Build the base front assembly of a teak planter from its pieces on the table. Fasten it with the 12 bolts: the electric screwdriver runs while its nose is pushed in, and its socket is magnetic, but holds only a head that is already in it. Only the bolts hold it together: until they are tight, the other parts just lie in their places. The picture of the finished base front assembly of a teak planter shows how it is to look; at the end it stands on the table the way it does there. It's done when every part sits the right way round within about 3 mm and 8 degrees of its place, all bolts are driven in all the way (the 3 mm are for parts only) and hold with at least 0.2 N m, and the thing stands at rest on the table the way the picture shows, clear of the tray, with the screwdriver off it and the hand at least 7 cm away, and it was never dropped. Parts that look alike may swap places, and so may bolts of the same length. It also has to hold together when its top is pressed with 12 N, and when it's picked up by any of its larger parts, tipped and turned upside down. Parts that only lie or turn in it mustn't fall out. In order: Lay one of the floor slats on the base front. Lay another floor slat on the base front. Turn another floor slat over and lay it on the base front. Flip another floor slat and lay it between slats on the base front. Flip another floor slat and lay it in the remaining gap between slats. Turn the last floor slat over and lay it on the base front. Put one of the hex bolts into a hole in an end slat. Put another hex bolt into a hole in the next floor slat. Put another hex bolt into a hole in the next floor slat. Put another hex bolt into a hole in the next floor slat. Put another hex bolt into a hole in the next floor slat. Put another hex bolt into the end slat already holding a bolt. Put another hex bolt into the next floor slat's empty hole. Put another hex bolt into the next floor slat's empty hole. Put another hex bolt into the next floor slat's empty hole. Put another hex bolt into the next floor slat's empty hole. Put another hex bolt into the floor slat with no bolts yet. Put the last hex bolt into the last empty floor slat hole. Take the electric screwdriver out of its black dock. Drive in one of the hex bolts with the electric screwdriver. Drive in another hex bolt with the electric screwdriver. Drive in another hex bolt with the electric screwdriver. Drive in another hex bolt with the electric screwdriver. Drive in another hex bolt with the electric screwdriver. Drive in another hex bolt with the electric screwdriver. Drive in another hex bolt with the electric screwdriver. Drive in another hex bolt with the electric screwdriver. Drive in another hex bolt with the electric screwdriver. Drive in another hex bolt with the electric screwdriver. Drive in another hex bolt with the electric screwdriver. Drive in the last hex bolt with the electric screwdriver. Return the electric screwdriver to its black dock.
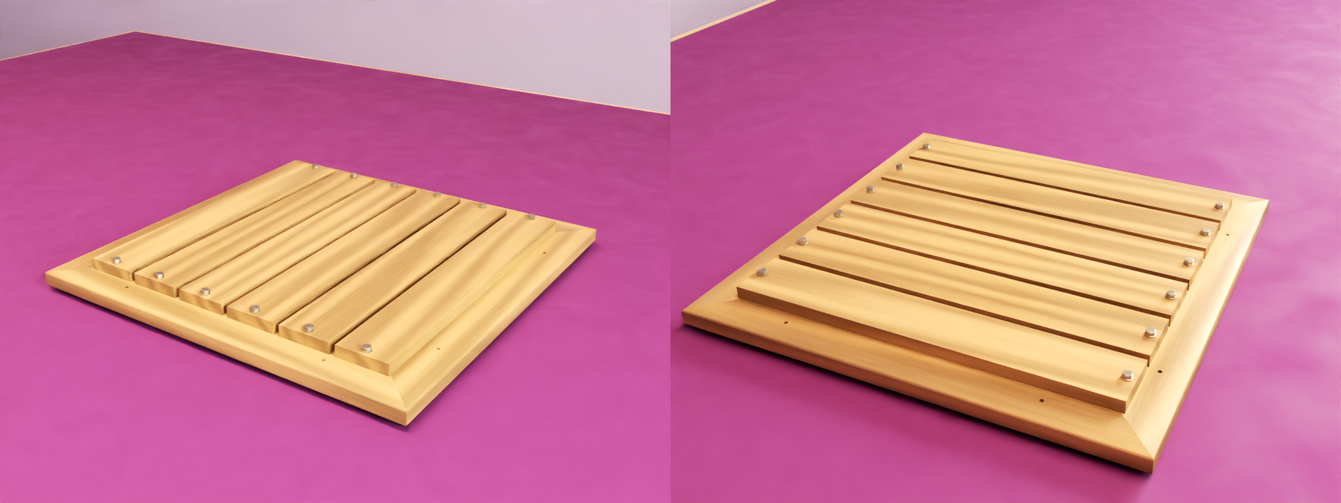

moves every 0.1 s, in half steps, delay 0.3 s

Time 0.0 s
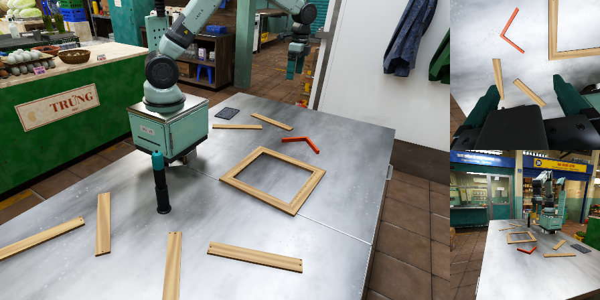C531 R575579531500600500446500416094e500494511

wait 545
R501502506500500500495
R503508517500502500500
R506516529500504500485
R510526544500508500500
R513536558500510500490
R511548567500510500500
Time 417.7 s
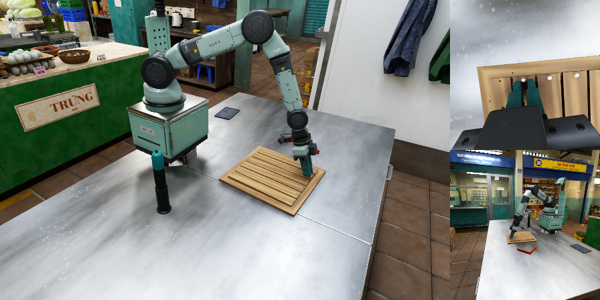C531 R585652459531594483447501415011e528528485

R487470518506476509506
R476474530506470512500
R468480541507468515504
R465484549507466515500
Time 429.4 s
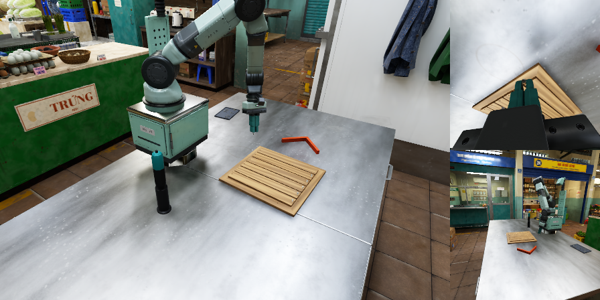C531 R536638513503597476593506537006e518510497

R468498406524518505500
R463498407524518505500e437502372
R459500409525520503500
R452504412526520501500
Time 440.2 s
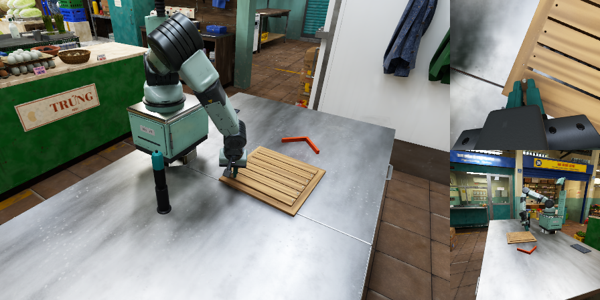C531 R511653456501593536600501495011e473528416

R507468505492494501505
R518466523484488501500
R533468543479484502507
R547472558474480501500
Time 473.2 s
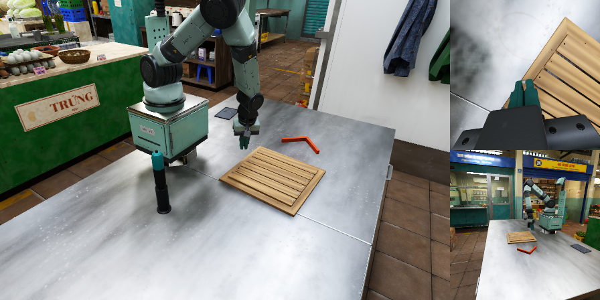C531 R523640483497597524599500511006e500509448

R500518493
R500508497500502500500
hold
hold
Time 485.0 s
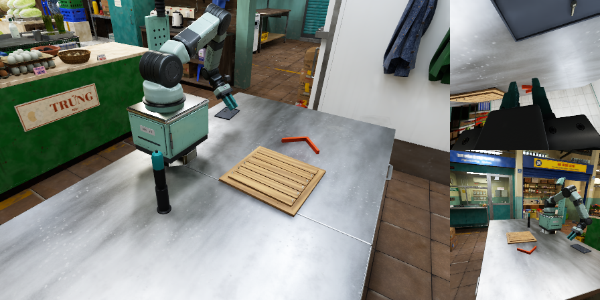C531 R517641590559569459557501582025e493532567

R494522567491482481500
R499526543493486485500
R501528520495490489500
R502522504499494494500
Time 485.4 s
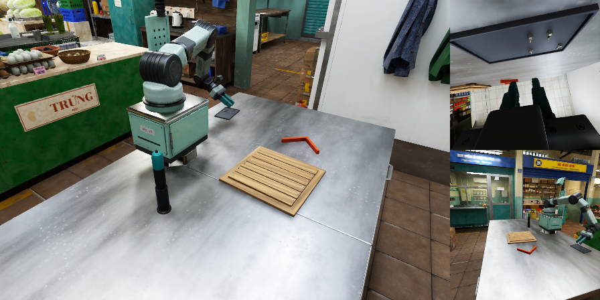C531 R514645609576553463543501590025e479548579

hold
hold
hold
hold
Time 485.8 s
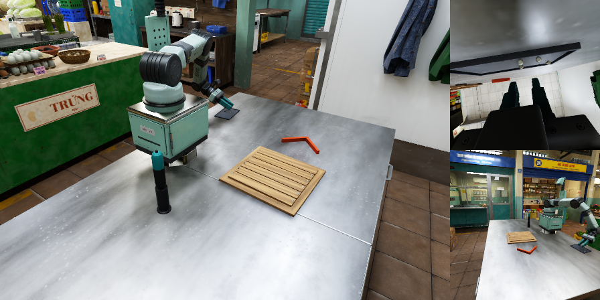C531 R514650613582547467537501593025e473558583

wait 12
R500500500500500500487
R500508500501498498500
R500516497501496498500e506512499
R501522496
R503522500
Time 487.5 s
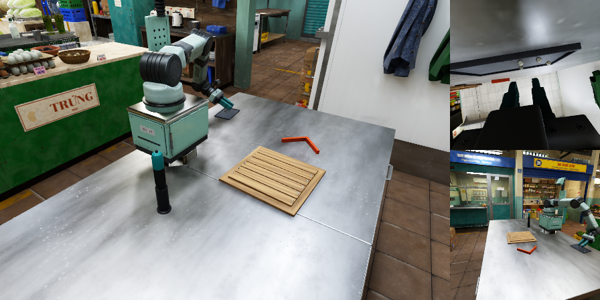C531 R514650613582548467537500593025e473558583

R502518501500498500500
R502514501
R502508501
hold
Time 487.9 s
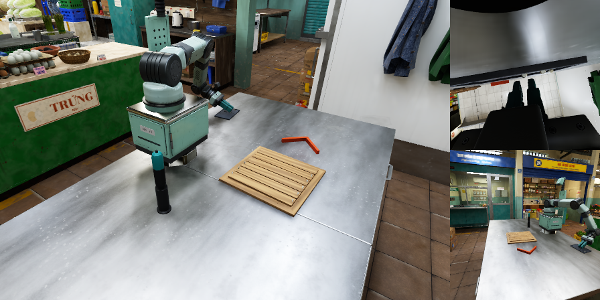C531 R515654612582547469536500593012e474561583

hold
R500500500500500500488
hold
hold
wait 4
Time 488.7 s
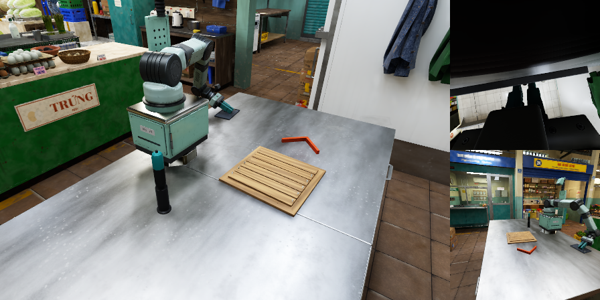C531 R515656612583547469535500594012e474563583

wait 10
R500486500500502503500
R500470497501504506500
R502458484505508511500
R505454465507514517500
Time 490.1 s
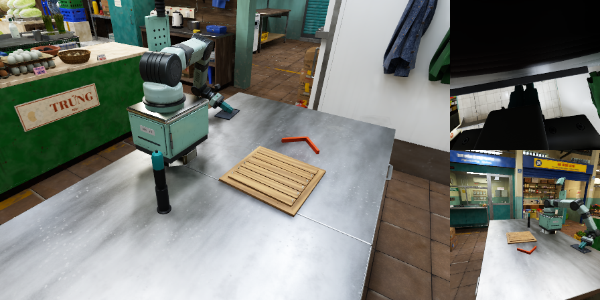C531 R515656612583547469535500594006e474563583

R510458438509518521500
R509464415513522524500
R508474405513522526500
R507480400515522528500
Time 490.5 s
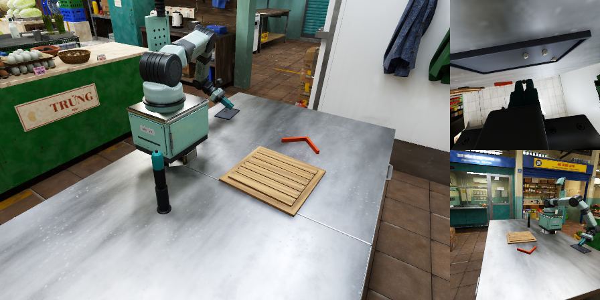C531 R515648609577555466540500592006e479551580

R509486401516524526500
R514488397517524524500
R515492400518522523500
R515492403520522524500e555446402
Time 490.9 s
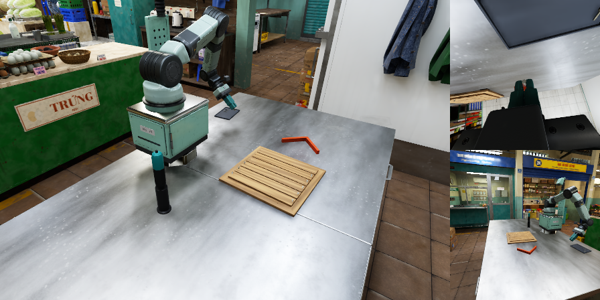C531 R517642592562569463552500585006e492532567

R512492403520522524500
R512496400521522522500
R512498400522522521500
R511496402523522519500
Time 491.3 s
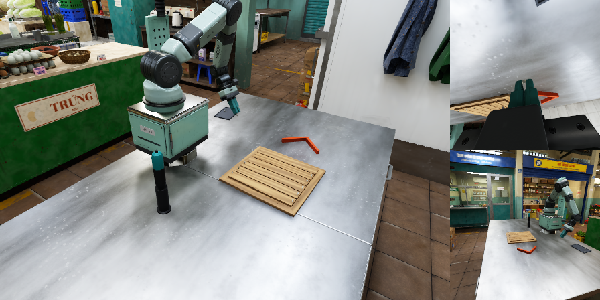C531 R520640570542584464566499575006e504519548

R509498404522522518500
R509500404523520516500
R509498401524520515500
R510496397526522516500
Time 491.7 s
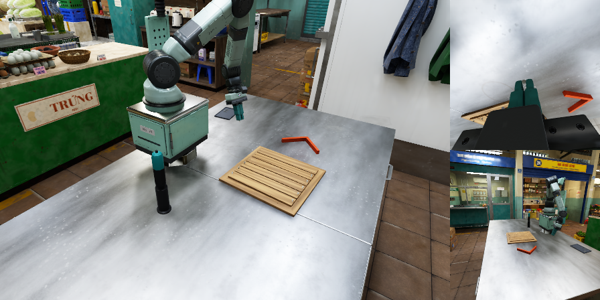C531 R523639546520595476579499561006e511509526

R512500403527520514500
R514504407525520513500
R515506410525520510500
R517506407527520510500
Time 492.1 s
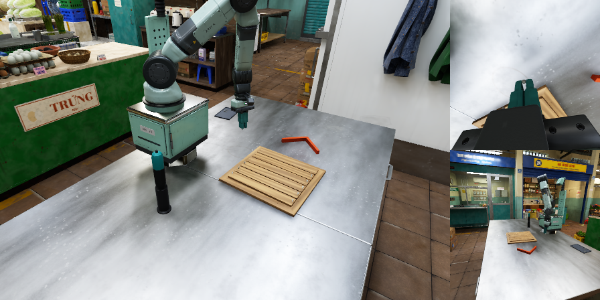C531 R525638527507599489587499550006e513504501

R513508409527520510500
R508512405526520509500
R505514417524518505500
R502516438520514502500
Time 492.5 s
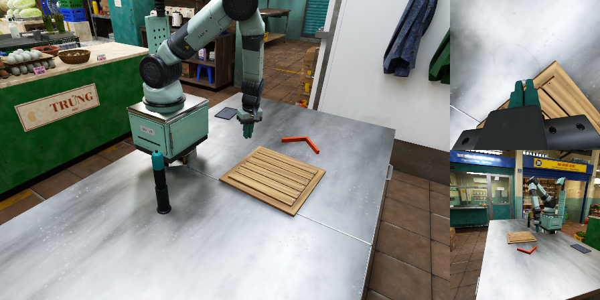C531 R528639504497599512594499534006e511508467

R502520462515510503500
R502522480510508503500
R502514494
hold
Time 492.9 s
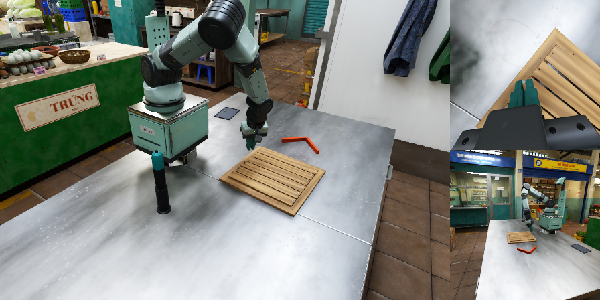C531 R530642486495595530598498521006e498521435

hold
R498500499
hold
R500500500
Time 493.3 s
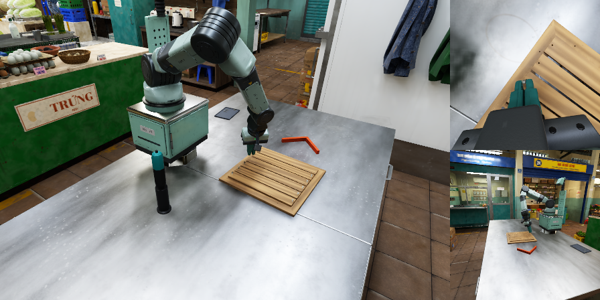C531 R530645484495594535598498517006e496526430

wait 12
R501506498503502500500
R504514498507502497500
R504520498507500497500
R503520500
